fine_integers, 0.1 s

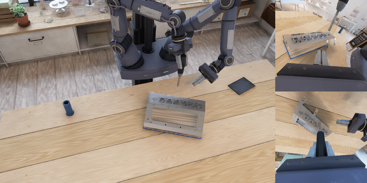R 445 24 339, 35 13 -93, -34 94 0, 28. L 416 139 146, 24 -89 -39, -90 -35 25, 2. Base. Camera 1204 -411 1092, -64 17 -75, 27 96 -1
44505,2449,33916,-4815,27213,915,2789,41643,13868,14619,18359,-10504,9884,163,0,0,0

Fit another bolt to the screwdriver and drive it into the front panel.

44500,2459,34008,-4814,27210,925,2,41983,8836,15350,16465,-11380,11880,26,-1,9,1
